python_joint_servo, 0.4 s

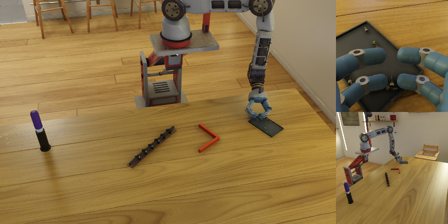R joints -55 73 107 72 -59 87, 675 319 29, 82 -24 -52, -25 -97 4, 12, tips 18 -14 131, 18 14 131, -18 14 130, -18 -14 130. Torso joints 531. Base. Camera 1802 -410 1125, -74 17 -64, 22 98 1
arm.servo_j([-0.968, 1.279, 1.860, 1.251, -1.026, 1.514])
arm.gripper.move(0.012)
arm.move_thumb(0.018, -0.014, 0.131)
arm.move_index(0.018, 0.014, 0.131)
arm.move_middle(-0.018, 0.014, 0.130)
arm.move_ring(-0.018, -0.014, 0.130)
torso.move(0.531)
base.move(0.000, 0.000, 0.000)

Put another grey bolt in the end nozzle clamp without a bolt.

arm.servo_j([-0.969, 1.288, 1.853, 1.251, -1.026, 1.518])
arm.gripper.move(0.011)
